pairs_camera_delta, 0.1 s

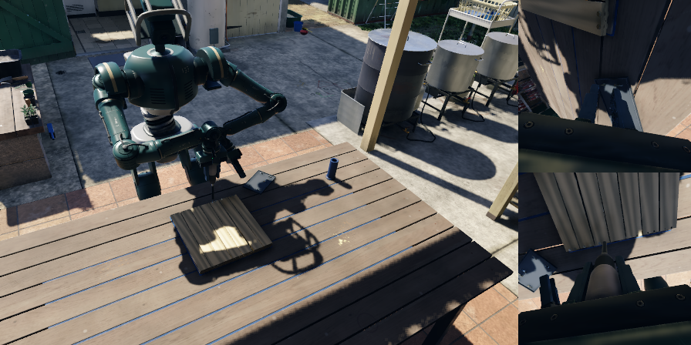R -187 15 1499, -5 79 61, -87 26 -42, 34. L -75 12 1670, 49 86 16, -30 -1 96, 20. Base. Camera 1104, 6 -79 -61

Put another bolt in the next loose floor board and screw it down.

R: position x=+0 y=-1 z=-1 grip=-10 | L: position x=+29 y=-4 z=+24 rotation rx=+11.0 ry=+18.3 rz=-0.5 | base forward=+0 left=+0 turn_left=+0.0
